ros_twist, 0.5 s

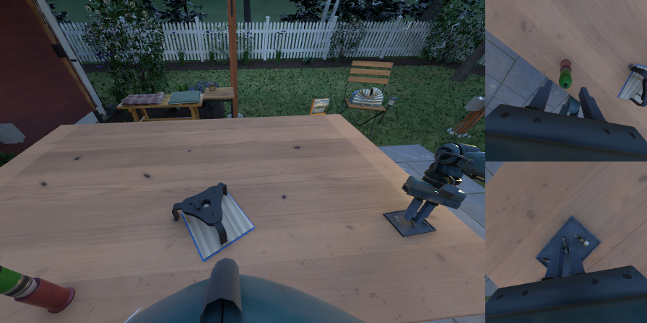R 353 -555 26, -29 19 -94, 52 86 1, 13. L 242 406 239, 0 0 -100, 48 -88 0, 52. Base. Head -5 41. Camera 114 -7 504, 75 -6 -66, -8 -100 0

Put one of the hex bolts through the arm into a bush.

right_twist: {linear: {x: 0.032, y: 0.166, z: 0.105}, angular: {x: 0.36, y: -0.26, z: 0.55}}
right_gripper: {position: 0.000}
left_twist: {linear: {x: 0.000, y: 0.000, z: 0.000}, angular: {x: 0.00, y: 0.00, z: 0.00}}
left_gripper: {position: 0.052}
cmd_vel: {linear: {x: 0.000, y: 0.000}, angular: {z: 0.000}}
head: {pan: 0.00, tilt: 0.00}
